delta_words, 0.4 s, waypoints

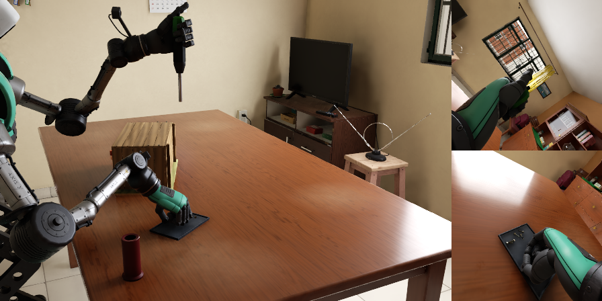R -139 583 1162, 0 98 18, 100 0 -2, 0, tips 17 40 106, 19 53 108, 7 43 74, -10 41 66, -21 39 60. L -87 52 1256, 80 -23 -56, -54 15 -83, 0, tips 68 -94 79, 21 -37 82, 6 -28 71, -11 -29 71, -29 -44 76. Base. Camera 582, 0 30 95, 100 0 0

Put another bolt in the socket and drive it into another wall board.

R down 1t501503498i500497498m500500497r500500497l500500497 L up 1 tipaway 0t497499501i500500497m500498494r500499496l500500499 B500500500
